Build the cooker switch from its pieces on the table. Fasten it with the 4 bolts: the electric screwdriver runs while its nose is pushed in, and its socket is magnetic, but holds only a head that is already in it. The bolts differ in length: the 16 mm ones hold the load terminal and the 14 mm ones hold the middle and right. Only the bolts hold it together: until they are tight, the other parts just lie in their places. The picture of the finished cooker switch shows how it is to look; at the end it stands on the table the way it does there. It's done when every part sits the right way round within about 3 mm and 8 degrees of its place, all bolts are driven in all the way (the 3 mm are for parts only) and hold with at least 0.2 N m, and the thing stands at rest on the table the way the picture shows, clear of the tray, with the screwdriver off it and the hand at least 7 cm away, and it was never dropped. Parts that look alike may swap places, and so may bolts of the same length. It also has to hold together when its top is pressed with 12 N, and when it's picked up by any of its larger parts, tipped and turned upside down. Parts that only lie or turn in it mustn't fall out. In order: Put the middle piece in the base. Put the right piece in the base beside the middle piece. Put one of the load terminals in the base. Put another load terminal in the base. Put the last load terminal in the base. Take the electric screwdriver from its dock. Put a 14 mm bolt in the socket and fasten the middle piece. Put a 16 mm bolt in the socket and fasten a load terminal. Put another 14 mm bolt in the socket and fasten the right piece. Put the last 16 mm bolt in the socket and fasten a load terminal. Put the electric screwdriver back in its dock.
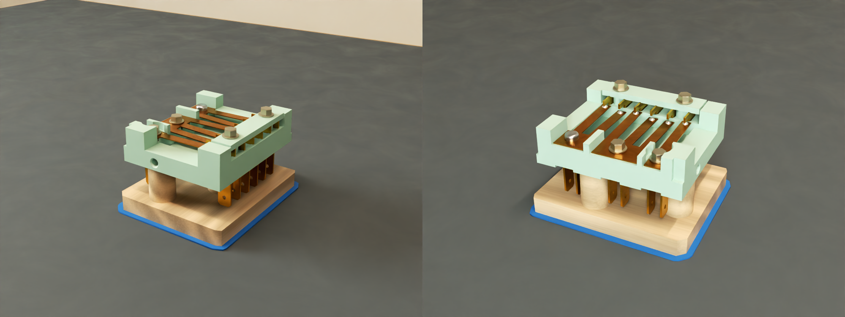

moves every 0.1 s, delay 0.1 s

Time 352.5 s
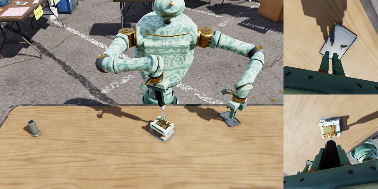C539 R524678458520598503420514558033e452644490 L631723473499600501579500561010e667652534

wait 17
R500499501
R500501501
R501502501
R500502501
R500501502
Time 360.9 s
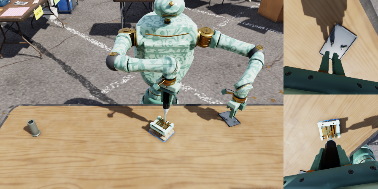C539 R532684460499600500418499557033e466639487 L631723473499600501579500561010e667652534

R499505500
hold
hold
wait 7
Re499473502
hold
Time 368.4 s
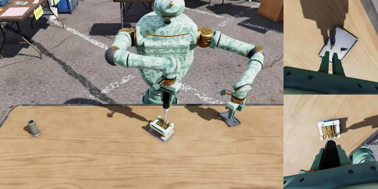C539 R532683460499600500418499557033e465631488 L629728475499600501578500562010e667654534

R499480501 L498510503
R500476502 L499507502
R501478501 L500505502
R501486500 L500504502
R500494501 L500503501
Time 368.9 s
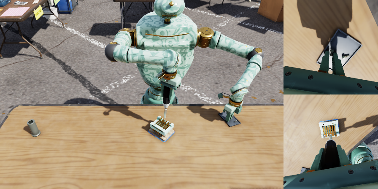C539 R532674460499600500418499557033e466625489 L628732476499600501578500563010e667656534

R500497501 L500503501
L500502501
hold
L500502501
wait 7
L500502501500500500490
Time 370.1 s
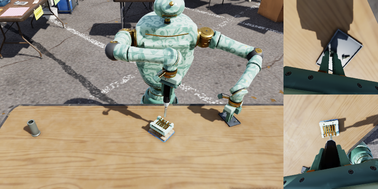C539 R532673460499600500418499557033e466625489 L628733476499600501578500563010e666656533

hold
hold
hold
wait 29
L499501501
R502497501500500497500 L500498501
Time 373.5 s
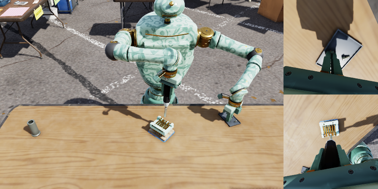C539 R532673460499600500418499557033e466625489 L629733476500600501578500563004e667656534

R505495502499500492500 L499492501
R508492504497500486500 L498483500500499501500
R511490506495500482500 L495476500500498502500
R513488508495500478500 L488474497499494506500
R514485509495500476500 L479473492498489511500
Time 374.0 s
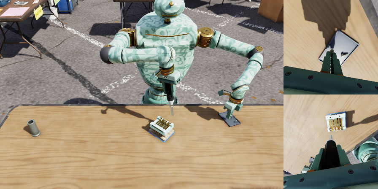C539 R537670462525597494421524557033e456633489 L626724475495600500575504566004e667653535

R514483509494499475500 L467474487498484516500
R515483508494499475500 L458475484498480520500
R515486506495500477500 L454476483499478522500
R515490505496500480500 L453475483501478524500
R514496504497500485500 L452475482502479525500
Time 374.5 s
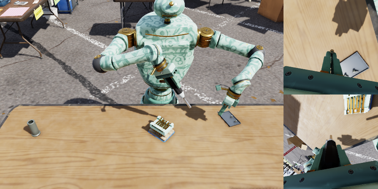C539 R545663465562577486439559552033e446648492 L605711467463592491542525587004e666652532

R514503502498500491500 L453476482504480525500
R513508500499500496500 L456477483505481524500
R512510499 L462478485505484523500
R509508499 L471482489504488518500e496502494
R505505499 L481488493503492512500
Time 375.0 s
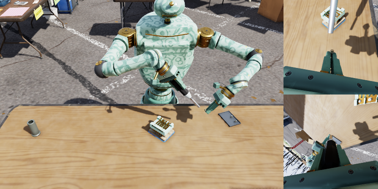C539 R551667465568572485444565551033e449655492 L584700459433572482503526597004e663655527

R502501499499500499500 L490494496502496506500
hold
hold
L501499502
hold
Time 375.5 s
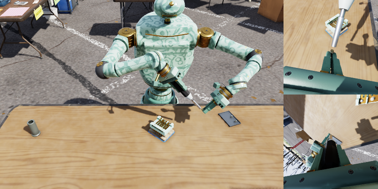C539 R552667464569571484444565551033e450655492 L582698458430569481498524597004e663655526

L500500501
L499500500
hold
L500498501
hold
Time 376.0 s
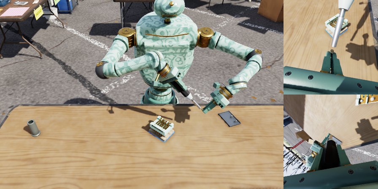C539 R552667464569571484444565551033e450655492 L581698458430569481498524597004e663655526

L500500501
hold
hold
L500498501
hold
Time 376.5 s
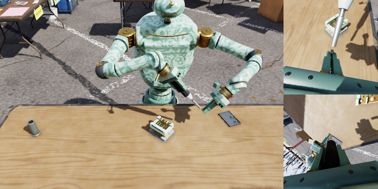C539 R552667464569571484444565551033e450655492 L581698458430569481498524597004e663655526

L500500500
hold
hold
L500498501
hold
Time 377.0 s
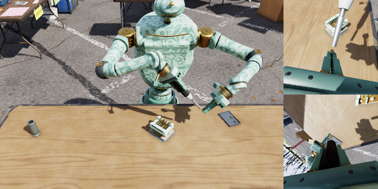C539 R552667464569571484444565551033e450655492 L581698458430569481498524597004e663655526

L500499501
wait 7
L498499501500500501500
L496498501
L496497502500500501500
L497497502500500501500
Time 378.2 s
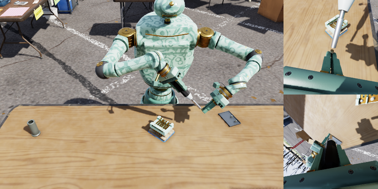C539 R552667464569571484444565551033e450655492 L580698458429568481498524597004e662655526

L498497501
L498498501
L498498501
L498498501
L497498501
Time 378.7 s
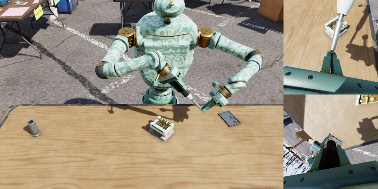C539 R552667464569571484444565551033e450655492 L579697458429568481498524597004e662655526

L497498501
L500498501
L500499501
hold
hold
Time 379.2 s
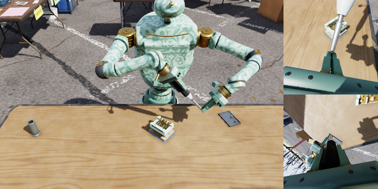C539 R552667465569571484444565551033e449655492 L579697458429568481498524597004e662655526

L500499501
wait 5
L499499501
L498498501
L497499501
L496500500
hold
L497500501
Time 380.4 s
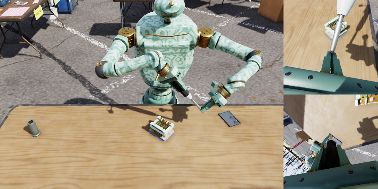C539 R551667464568572484444565551033e449655492 L578697458429568481498524597004e662655525

L497500501500499497500
L498499502500499495500
L499497502500499493500
L500497502500499493500
L500497502500498493500
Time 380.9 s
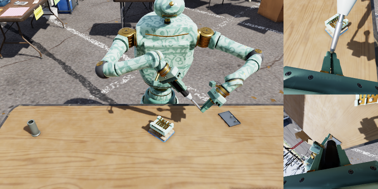C539 R551667465568572484443565551033e449655492 L579697458437575480498524597004e661653523

L499497502500498494500
L497496502500499496500
L496494502
L495494502
L495494502
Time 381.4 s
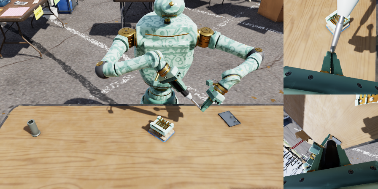C539 R551667465568572485443565551033e449655492 L578696459443579479497524597004e660650522

hold
L497496501
L498497501
L499499500
L501500500
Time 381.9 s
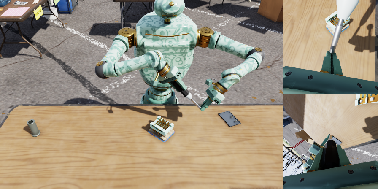C539 R551667465568571484444565551033e449655492 L578696459442579479497524597004e660650522

L501500500
L501499500
hold
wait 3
L499500501500500500514
L499500501500500500513
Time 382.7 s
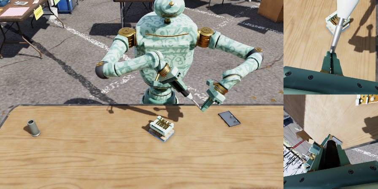C539 R552667464569571484444566551033e449655492 L579696458442579479497524597004e660651522

L500500501
hold
hold
hold
hold
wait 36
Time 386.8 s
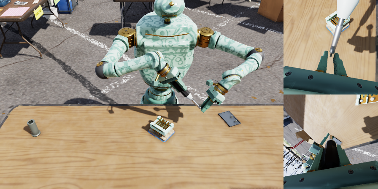C539 R552667464569571484444565551033e450655492 L579696458442579479497524597017e660651522

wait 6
R499498501 L500499501
R496495502 L503496502
R492493502500500501500 L507491504
R482493498500501505500 L512482506
R473496492500501511500 L516474507
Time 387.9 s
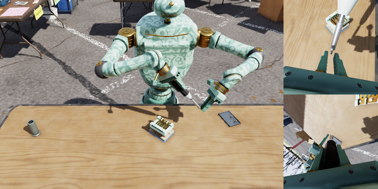C539 R549666465567572484443564551033e447653493 L581694459442579479497524597017e662649524

R463500484500502518500 L518470507498503498500
R456504478501502525500 L519471506495508497503
R453504477501502527500 L517482506491516493500
R454505478502502526500 L516493506487523490494
R465508482502502521500 L513504505485529488500
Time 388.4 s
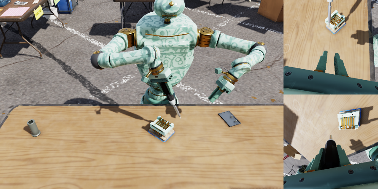C539 R528668455534593484424537554033e446635493 L590682462445581480515533593020e666645530

R479512485501502515500 L513509504483533487492
R491513490501501509500 L514511504483535487500
R499512495501500504500 L514510505484536487500
R502508499501500502500 L514510505484536487500
R501503500 L513511504485536488500
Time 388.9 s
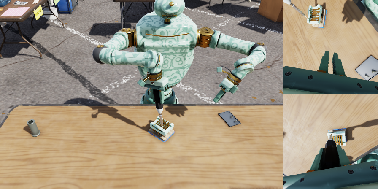C539 R521675449515598487419520556033e450632491 L597686464454587486572546552012e666647530

L513511505486537489500
L513511506487538489503
L514511505487537489500
L515511504488538490500
L514511504489538490496e500501501
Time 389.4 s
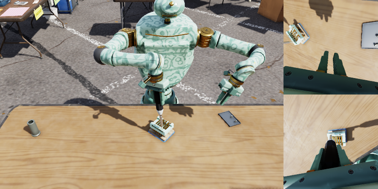C539 R521675449514598487419519556033e451632491 L605693467464593491592534482015e666650531

L513511505490538491500
L513511505491539491500
L513512504491540491500
L514511503492540492500
L515510504493540493500
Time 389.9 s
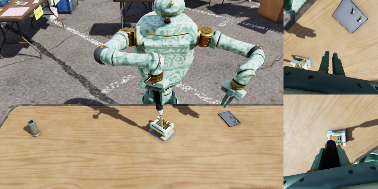C539 R521675449514598487419519556033e451632491 L612699468475597496558512420011e666652531

L514510505494540493500
L513510505495540493500
L512510504496540494500
L513510504497541494500
L514511505497541494500
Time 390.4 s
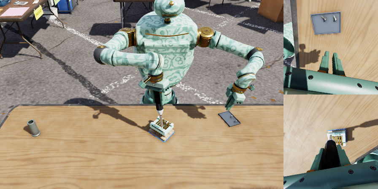C539 R521675449514598487419519556033e451632491 L619705470486599502489500401011e665655531

L515511505498541495500
L514510504499541496500
L513510504500541496500
L513510504501541497500
L514510504502541497500
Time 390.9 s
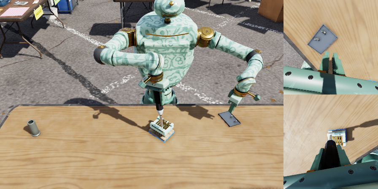C539 R521675449514598487419519556033e451632491 L626711472497600506424502436011e664659531

L514509504503541497500
L513509504504540498500
L513508504505540499500
L514508504506541499500
L514509504506541499500
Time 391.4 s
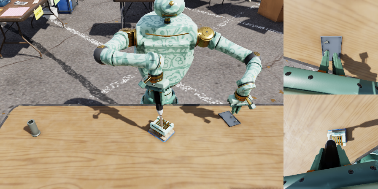C539 R521675449514598487419519556033e451632491 L634716474507599512400506506011e663663531

L513510504507540500500
L512510504508537500500
L510508503507532500500
L507505502505523500500
L504502501503514500500
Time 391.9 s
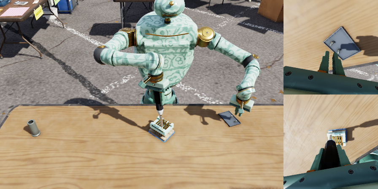C539 R521675449514598487419519556033e451632491 L640721476516597517425501566011e662666531

L502501501
hold
L500499501500500500500
hold
hold
hold
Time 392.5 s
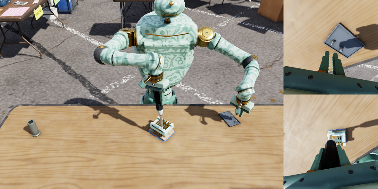C539 R521675449514598487419519556033e451632491 L641721476518597517431500572011e662667531

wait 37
R500499501
R500501501500500499500
R500502501
R500502500
R500501500
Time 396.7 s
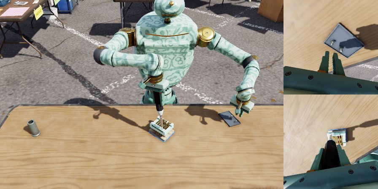C539 R521676448515598487420520556033e450633491 L641721476518597517431500572011e662667531

R500501500
R500501500
R500498501
hold
hold
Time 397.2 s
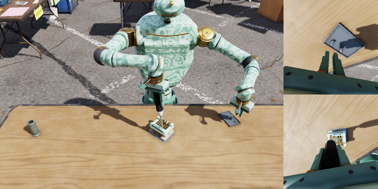C539 R521677448515598487420520556033e450633491 L641721476518597517431500572011e662667531

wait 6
R499498501
R499499501
R498500502500500499500
R498500502
R498499502
R501498500502500502500
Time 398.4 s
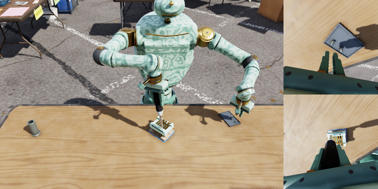C539 R520677449516598487420521556033e449634492 L641721476518597517431500572011e662667531

R505497498503500504500
R509496495505500506500
R511497492506500508500
R511497490507500508500
R511497491506500507500
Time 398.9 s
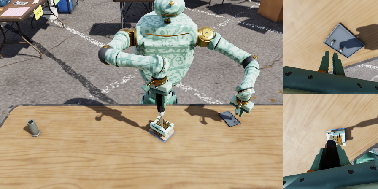C539 R524677446506600495418508557033e463629489 L641721476518597517431500572011e662667531

R508497494504500505500
R504498497501500503500
R501499499
hold
hold
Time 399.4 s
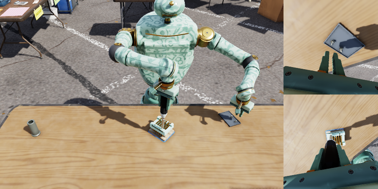C539 R527677443500600500418500557033e470627488 L641721476518597517431500572011e662667531

hold
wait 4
R500499501
R500500501
R500501501
R500501502
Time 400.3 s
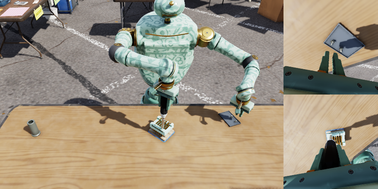C539 R527677443500600500418500557033e470628488 L641721476518597517431500572011e662667531

R499501502
R499501501
R500502500
R500502500
R500498501
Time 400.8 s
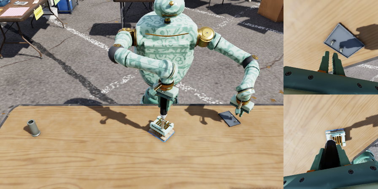C539 R527679443500600500418499557033e470628488 L641721476518597517431500572011e662667531

hold
hold
hold
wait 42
R500499500
R500500500
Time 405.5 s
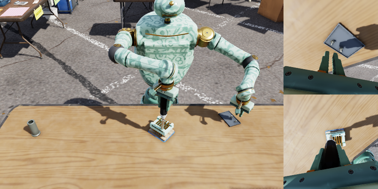C539 R527679443500600500418499557033e470628488 L641721476518597517431500572011e662667531

R500500499
R499500499500500500500
hold
hold
R500500502
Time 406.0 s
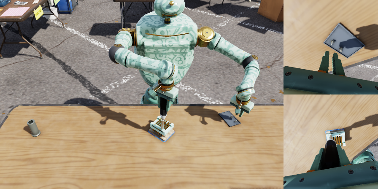C539 R527679443500600501418499557033e470629488 L641721476518597517431500572011e662667531

R501500502
hold
R502500501
R501500500
R499500500
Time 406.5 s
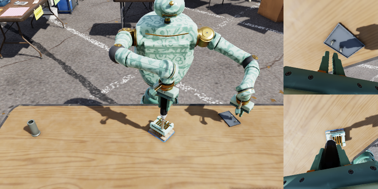C539 R527679443499600501418499557033e471628488 L641721476518597517431500572011e662667531

hold
hold
hold
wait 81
R500502501
R500503501
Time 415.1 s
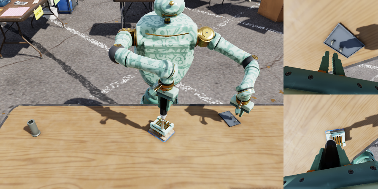C539 R527679443500600501418499557033e470629488 L641721476518597517431500572011e662667531

R500503500
R500503500
R500504500
hold
hold
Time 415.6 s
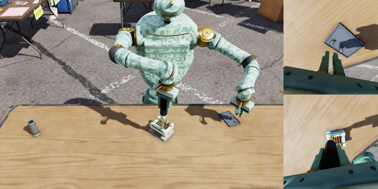C539 R527679443500600501418499557033e470629488 L641721476518597517431500572011e662667531

R500504500
hold
hold
R500504500
hold
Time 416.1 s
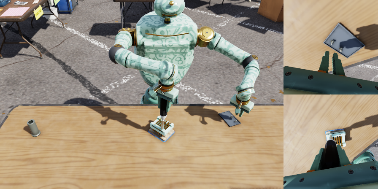C539 R527680443500600501418499557033e470629488 L641721476518597517431500572011e662667531

hold
R500504500
hold
hold
R500504500
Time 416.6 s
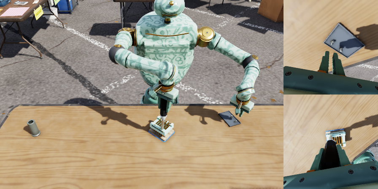C539 R527680443499600501418499557033e470629488 L641721476518597517431500572011e662667531

hold
R500504500
hold
R500504500
hold
